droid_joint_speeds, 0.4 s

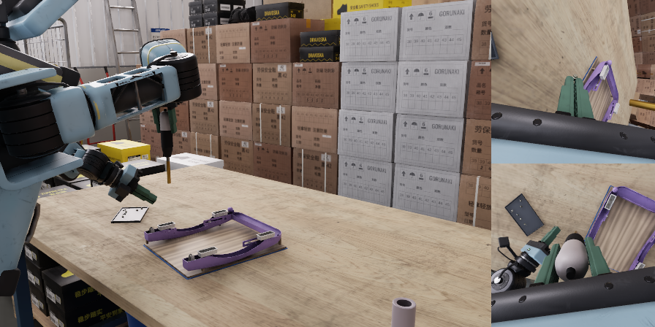R joints 124 1 -86 71 91 -89 44, 545 73 319, 19 10 -98, 45 -89 0, 35. L joints 72 50 -79 120 13 -50 -58, 520 140 94, 72 -36 -60, 26 -66 70, 2. Torso joints 437. Base. Camera -234 -1089 514, 67 71 -22, 72 -69 -2

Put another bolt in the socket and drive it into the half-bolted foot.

[-0.02, -0.01, -0.01, -0.01, -0.01, 0.01, 0.00, 1.00, 0.06, -0.11, -0.26, -0.04, -0.73, 0.09, -0.48, 1.00, 0.006, 0.000, 0.000, 0.000]
